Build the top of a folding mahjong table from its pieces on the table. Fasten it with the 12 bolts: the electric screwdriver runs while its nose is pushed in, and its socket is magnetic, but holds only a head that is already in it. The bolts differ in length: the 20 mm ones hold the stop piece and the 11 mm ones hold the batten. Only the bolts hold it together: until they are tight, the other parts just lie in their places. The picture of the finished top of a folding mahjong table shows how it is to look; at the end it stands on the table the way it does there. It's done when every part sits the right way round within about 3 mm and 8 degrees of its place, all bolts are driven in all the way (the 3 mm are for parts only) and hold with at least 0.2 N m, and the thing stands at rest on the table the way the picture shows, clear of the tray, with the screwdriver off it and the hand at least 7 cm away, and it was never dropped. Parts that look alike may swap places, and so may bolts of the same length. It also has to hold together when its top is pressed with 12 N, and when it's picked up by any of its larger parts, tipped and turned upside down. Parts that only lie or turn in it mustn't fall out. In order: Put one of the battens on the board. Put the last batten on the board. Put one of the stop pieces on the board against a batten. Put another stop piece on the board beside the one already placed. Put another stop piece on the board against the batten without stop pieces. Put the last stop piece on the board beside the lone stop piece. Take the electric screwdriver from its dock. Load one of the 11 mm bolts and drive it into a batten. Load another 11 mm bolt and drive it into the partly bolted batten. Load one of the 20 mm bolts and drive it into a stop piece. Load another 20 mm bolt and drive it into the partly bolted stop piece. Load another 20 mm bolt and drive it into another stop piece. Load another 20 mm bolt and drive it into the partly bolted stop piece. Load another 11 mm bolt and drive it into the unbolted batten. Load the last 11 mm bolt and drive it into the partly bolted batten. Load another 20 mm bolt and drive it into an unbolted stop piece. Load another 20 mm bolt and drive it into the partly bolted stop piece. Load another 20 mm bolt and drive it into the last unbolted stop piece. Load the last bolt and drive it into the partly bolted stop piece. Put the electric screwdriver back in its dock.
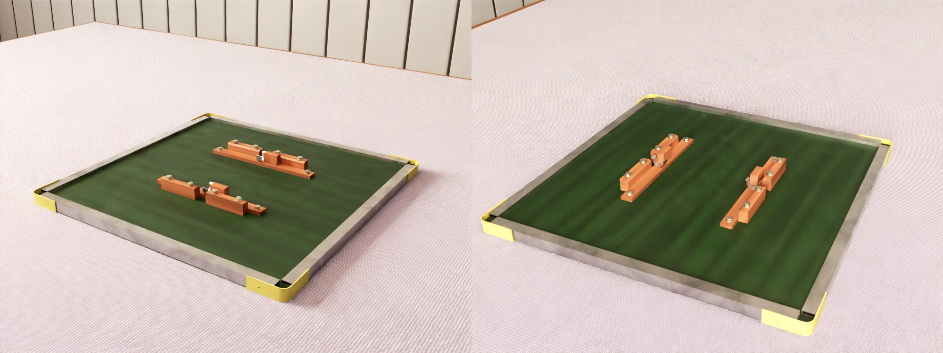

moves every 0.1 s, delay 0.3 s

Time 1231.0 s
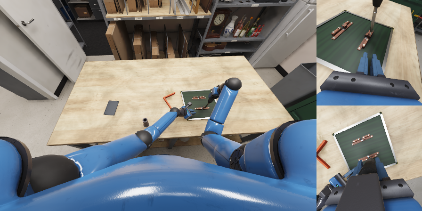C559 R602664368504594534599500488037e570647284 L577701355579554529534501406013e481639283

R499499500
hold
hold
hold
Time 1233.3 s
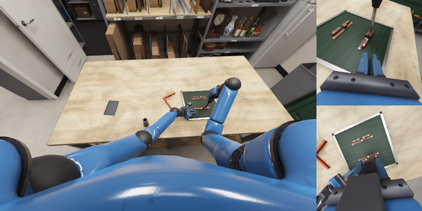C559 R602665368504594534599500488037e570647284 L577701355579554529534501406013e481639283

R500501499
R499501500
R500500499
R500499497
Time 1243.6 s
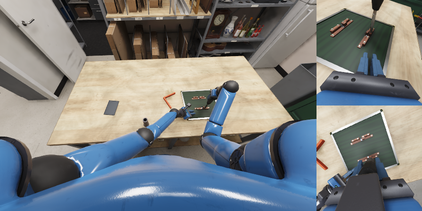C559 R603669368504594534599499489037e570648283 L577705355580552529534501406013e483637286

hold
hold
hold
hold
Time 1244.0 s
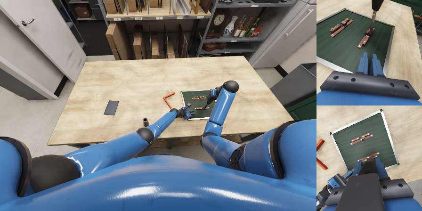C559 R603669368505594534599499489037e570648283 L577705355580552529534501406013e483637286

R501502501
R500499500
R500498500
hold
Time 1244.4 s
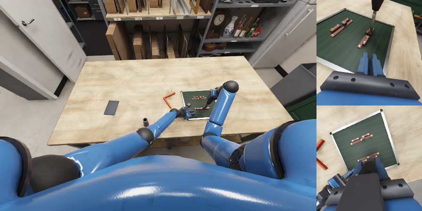C559 R603669368504594534599499489037e570648283 L577705355580552529534501406013e483637286

hold
hold
hold
hold
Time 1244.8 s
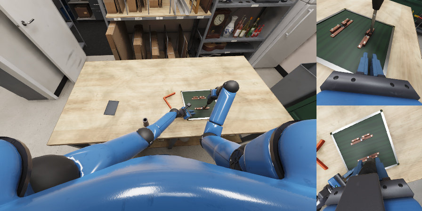C559 R602669368505594534599499488037e569648282 L577705355580552529534501406013e483637286

hold
R500501501
R500502501
R501503501
R501504500
R501505500
hold
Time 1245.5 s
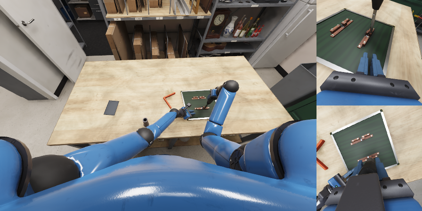C559 R602669368505594534599499488037e570648283 L577705355580552529534501406013e483637286

R500504501
hold
hold
hold
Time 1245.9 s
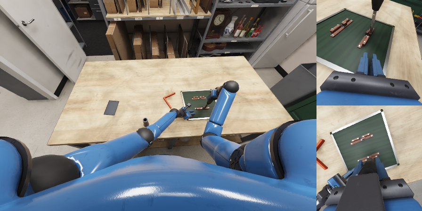C559 R603669368504594534599500490037e570648283 L577705355580552529534501406013e483637286

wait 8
R500502500
R500499500
R500499500
hold
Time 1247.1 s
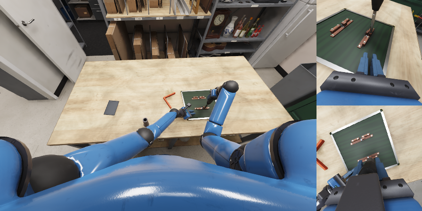C559 R603669369505594534599499488037e570648283 L577705355580552529534501406013e483637286

hold
hold
hold
hold
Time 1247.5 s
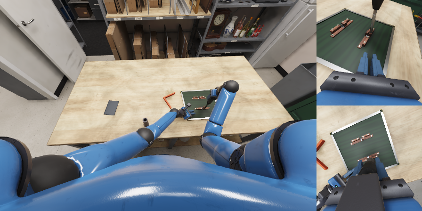C559 R602669368505594534599499488037e569648283 L577705355580552529534501406013e483637286

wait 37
R500499500
R500497500
R500491500
R499483500
R494478502
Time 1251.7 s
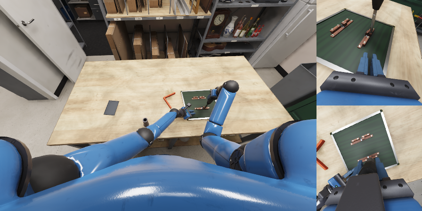C559 R602669368505594534599499488037e569648282 L577705355580552529534501406013e483637286

R487478504
R475482509 L498503498
R463488513 L497500499500501501500
R456491516 L491494500505503502500
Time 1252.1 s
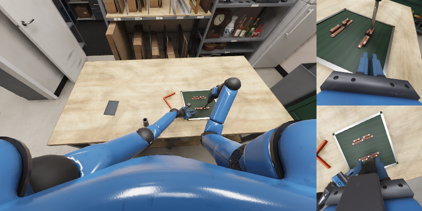C559 R601663368504594534599500488037e570647285 L577705355580552529534501406013e483637286

R453492517 L482488500510504502500
R453492515 L469486500516507504500
R456492513 L459486500521510506500
R467494510 L453487499524511508500
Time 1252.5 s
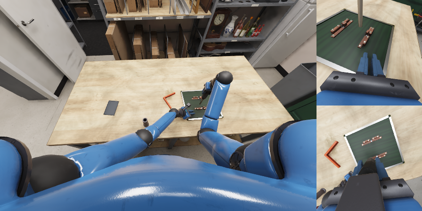C559 R586657373505594534599499488037e565646289 L575704355580553529532504405013e480639283

R480496507 L451489500525511511500
R491498503 L450490501525510512500
R498498501 L449490501524510513500
L449491500523510515500
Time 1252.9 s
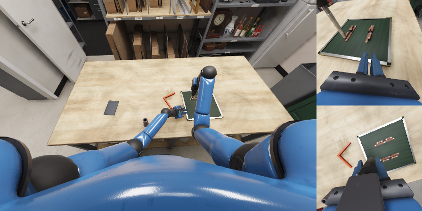C559 R569655379505594534599499488037e559644294 L561699355580551533520530407013e466649272

R500498499 L449491500522509516500
L448491501520508516500
L448490501519508517500
L448491501518508519500
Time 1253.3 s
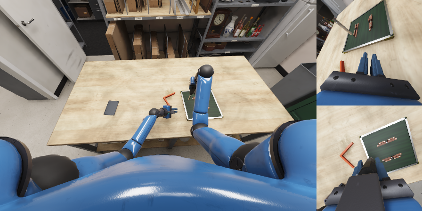C559 R565654381504594534599500488037e558644294 L535694355574553541493567426013e455654261

L448493501517508520500
L447495501515508520500
L446497501513507521500
L446499502511507521500
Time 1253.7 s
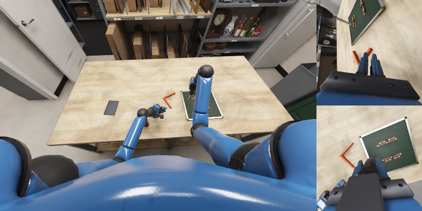C559 R566654381504594534599500488037e558644294 L515690355567557547469579447013e449655251

L446502501509507522500
L446503501508507522500
L445503500506508522500
L445504499503508522500
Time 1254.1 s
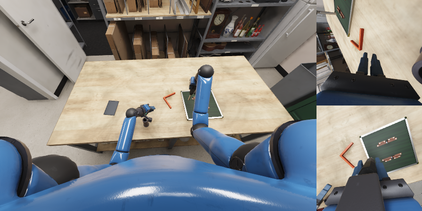C559 R565654381504594534599500488037e558644294 L488688356552566554437572472013e446656246

L445504499502508521500
L445504500501508520500
L445503499499509520500
L445503499497509520500
